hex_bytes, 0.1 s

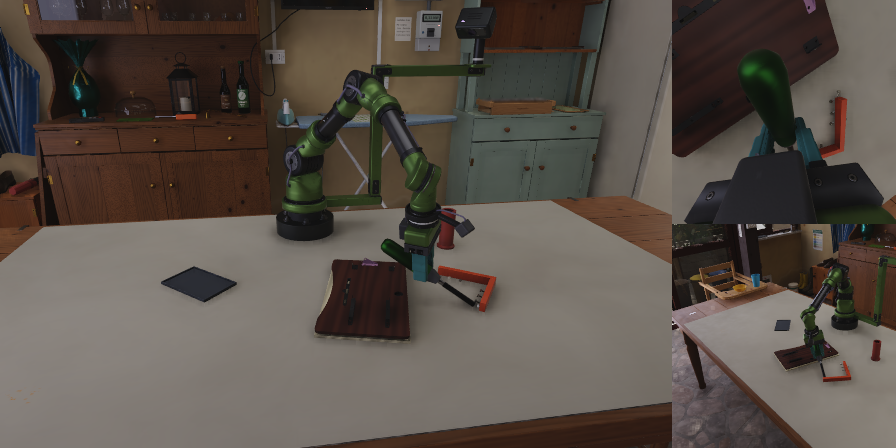R 185 437 861, 11 97 20, 44 -22 87, 32. Camera 507, 0 36 93, 100 0 0

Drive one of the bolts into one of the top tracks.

80082D8078927FA808C2C
